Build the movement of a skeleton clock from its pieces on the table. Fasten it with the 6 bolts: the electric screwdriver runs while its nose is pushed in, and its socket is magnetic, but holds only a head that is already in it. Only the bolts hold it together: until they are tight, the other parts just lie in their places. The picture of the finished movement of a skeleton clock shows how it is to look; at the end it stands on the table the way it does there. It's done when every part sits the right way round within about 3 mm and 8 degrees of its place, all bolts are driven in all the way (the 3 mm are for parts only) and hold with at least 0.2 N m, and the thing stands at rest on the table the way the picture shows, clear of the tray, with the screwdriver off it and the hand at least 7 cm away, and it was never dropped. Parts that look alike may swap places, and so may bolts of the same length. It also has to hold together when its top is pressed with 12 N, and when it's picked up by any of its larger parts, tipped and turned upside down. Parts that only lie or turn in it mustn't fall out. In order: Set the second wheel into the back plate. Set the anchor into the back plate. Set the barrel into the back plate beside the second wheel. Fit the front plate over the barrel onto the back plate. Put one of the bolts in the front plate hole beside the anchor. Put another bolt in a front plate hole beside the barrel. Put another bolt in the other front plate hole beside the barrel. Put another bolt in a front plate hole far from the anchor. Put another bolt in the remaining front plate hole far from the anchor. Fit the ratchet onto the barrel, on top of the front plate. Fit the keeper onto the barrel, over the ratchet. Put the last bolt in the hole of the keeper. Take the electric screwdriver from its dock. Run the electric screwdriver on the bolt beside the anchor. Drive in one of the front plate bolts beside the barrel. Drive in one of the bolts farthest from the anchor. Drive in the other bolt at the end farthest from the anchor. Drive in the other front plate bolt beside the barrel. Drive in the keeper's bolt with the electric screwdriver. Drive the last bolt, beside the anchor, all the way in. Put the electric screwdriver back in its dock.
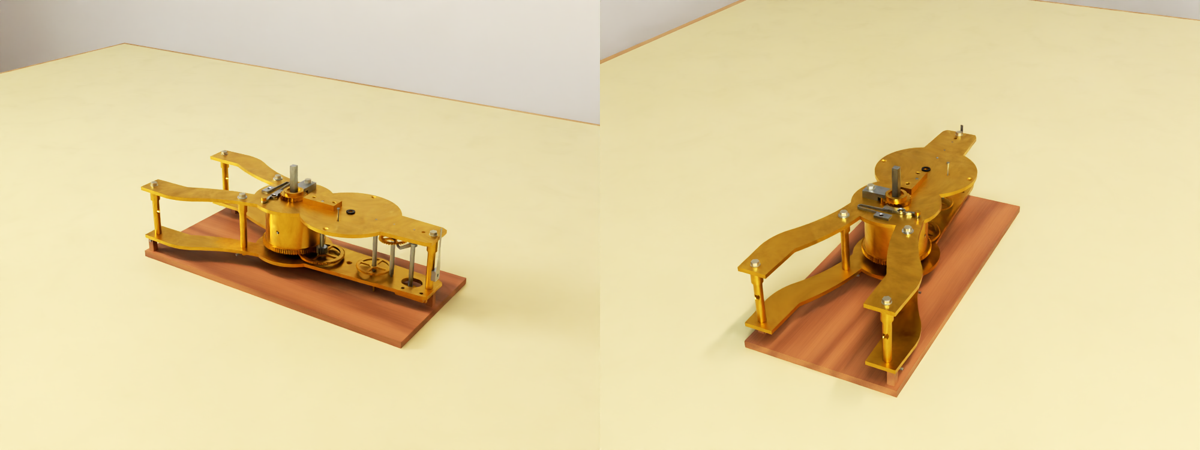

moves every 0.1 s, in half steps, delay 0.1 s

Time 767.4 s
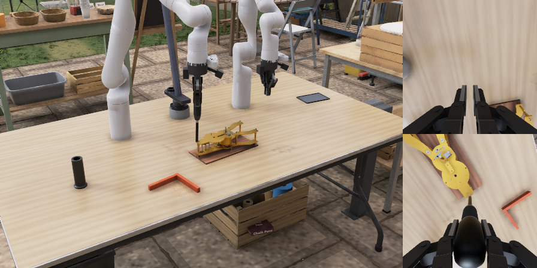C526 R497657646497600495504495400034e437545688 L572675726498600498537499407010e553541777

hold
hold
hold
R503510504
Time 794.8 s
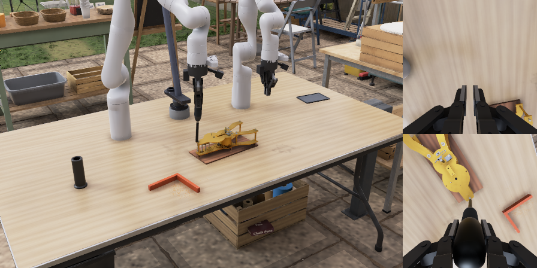C526 R498658647500600495504495400034e435545687 L572675726498600498537499407010e553541777

hold
hold
hold
hold
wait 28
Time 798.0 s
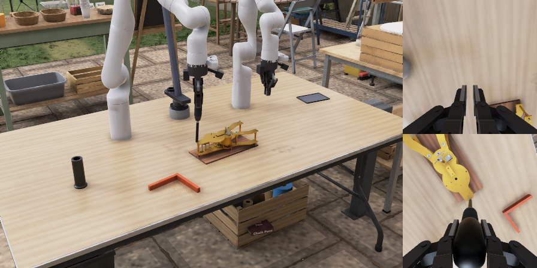C526 R498658647500600495504495400034e435545687 L572675726498600498537499407010e553541777

hold
R496516503
hold
hold
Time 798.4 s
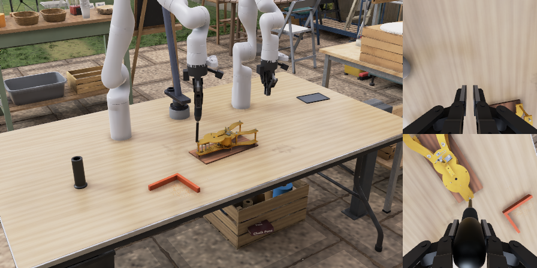C526 R498658647501600496504496400034e435544687 L572675726498600498537499407010e553541777

R496514503
hold
R496516503
hold
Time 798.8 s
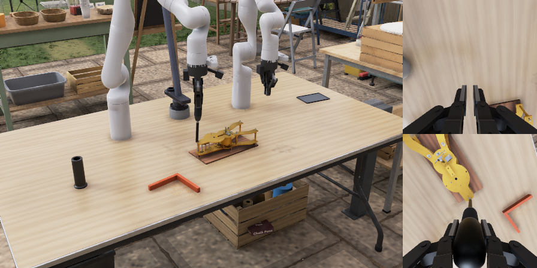C526 R498658647500600496504496400034e435545687 L572675726498600498537499407010e553541777

hold
hold
hold
hold
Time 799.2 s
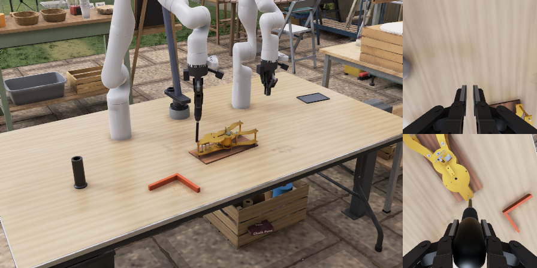C526 R498658647500600495504495400034e435545687 L572675726498600498537499407010e553541777

hold
hold
hold
R496514503
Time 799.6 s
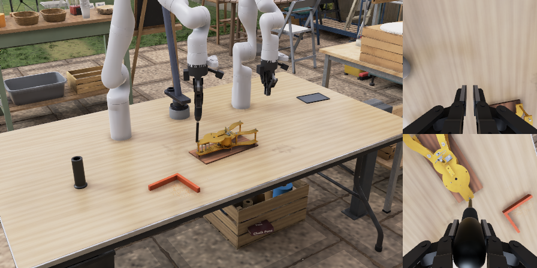C526 R498658647500600495504495400034e435545687 L572675726498600498537499407010e553541777

hold
R496512503
hold
hold
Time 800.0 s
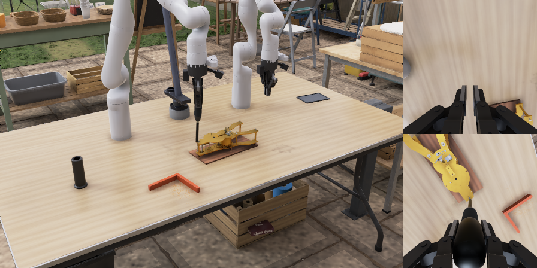C526 R498658647500600495504495400034e435544687 L572675726498600498537499407010e553541777

hold
R498514504
hold
hold
